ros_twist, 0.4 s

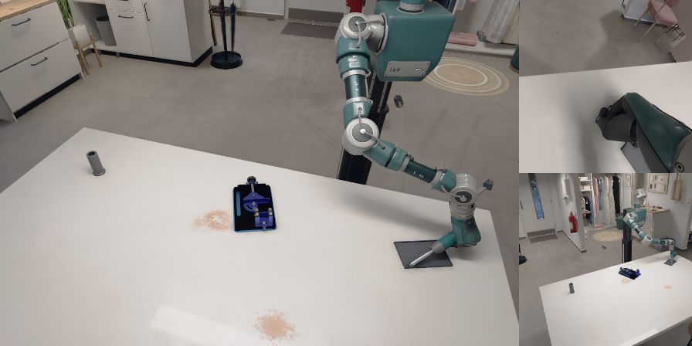R 485 174 3, -36 -3 -93, 82 46 -33, 0, tips 34 66 102, 20 41 65, 5 37 68, -9 29 68, -20 28 68. Base. Camera 1164 -444 886, -75 -1 -66, -2 100 0

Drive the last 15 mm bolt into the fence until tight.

twist: {linear: {x: 0.037, y: 0.019, z: -0.008}, angular: {x: 0.22, y: -0.50, z: -0.21}}
gripper: {position: 0.000}
thumb: {thumb_x: 0.000, thumb_y: 0.000, thumb_z: 0.000}
index: {index_x: 0.000, index_y: 0.000, index_z: 0.000}
middle: {middle_x: 0.000, middle_y: 0.000, middle_z: 0.000}
ring: {ring_x: 0.000, ring_y: 0.000, ring_z: 0.000}
little: {little_x: 0.000, little_y: 0.000, little_z: 0.000}
cmd_vel: {linear: {x: 0.000, y: 0.000}, angular: {z: 0.000}}
